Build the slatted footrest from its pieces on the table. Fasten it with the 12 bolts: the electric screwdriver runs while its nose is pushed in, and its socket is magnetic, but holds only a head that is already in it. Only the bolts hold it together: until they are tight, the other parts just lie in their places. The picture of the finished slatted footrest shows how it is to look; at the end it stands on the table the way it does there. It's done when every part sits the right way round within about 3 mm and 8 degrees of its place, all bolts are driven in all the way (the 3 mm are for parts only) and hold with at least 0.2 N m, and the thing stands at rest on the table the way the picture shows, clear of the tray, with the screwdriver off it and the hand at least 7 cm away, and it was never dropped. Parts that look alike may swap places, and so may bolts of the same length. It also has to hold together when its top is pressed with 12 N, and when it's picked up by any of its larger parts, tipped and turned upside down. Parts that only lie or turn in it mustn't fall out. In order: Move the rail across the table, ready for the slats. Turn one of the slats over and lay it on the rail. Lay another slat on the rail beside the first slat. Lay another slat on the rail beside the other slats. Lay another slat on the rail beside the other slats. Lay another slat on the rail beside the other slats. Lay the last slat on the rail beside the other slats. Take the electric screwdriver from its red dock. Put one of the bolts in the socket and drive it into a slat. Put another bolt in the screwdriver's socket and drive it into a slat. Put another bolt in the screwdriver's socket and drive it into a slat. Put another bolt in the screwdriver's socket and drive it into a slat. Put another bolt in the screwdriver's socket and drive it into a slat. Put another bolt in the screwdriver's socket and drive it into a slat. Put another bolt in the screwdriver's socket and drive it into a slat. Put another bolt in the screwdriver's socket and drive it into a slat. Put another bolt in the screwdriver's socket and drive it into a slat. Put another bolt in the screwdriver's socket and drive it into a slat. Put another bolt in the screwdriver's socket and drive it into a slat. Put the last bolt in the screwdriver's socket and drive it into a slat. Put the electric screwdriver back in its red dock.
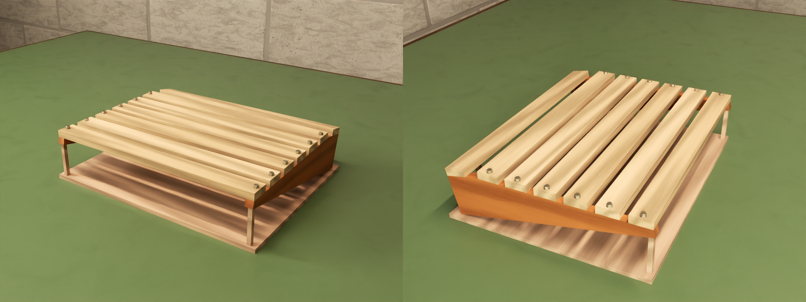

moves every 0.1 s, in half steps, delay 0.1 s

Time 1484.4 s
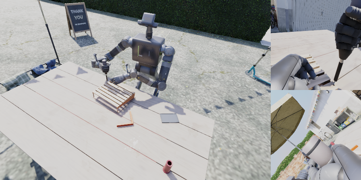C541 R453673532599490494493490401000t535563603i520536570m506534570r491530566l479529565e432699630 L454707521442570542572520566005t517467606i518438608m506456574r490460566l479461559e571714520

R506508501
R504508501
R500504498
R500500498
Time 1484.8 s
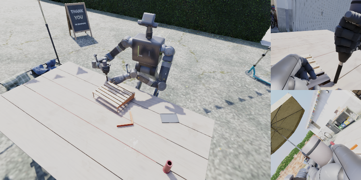C541 R453675532599490494493490401000t535563603i520536570m506534570r491530566l479529565e433700630 L454707521442570542572520566005t517467606i518438608m506456574r490460566l479461559e571714520

Rl500510483
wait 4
R502500499
R502502499
R502504500
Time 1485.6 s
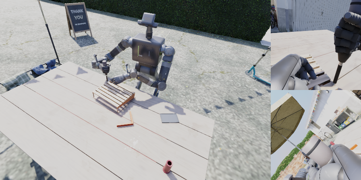C541 R453675531599490494493490401000t535563603i520536570m506534570r491530566l479529565e433700630 L454707521442570542572520566005t517467606i518438608m506456574r490460566l479461559e571714520

R502504500
R504506499
R504506499l499510483
R504506499
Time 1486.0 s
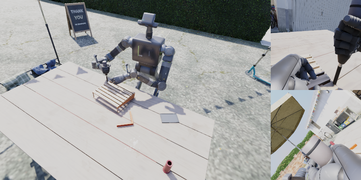C541 R454676532599490494493490401000t535563603i520536570m506534570r491530566l479529565e433701630 L454707521442570542572520566005t517467606i518438608m506456574r490460566l479461559e571714520

R504504499
Ri502510486
hold
hold
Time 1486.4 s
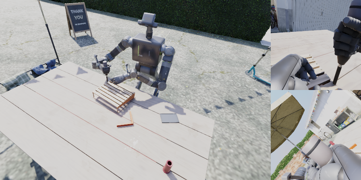C541 R454677532599491494493489401000t535563603i520536570m506534570r491530566l479529565e433701630 L454707521442570542572520566005t517467606i518438608m506456574r490460566l479461559e571714520

hold
Ri501510486
R500504498
hold
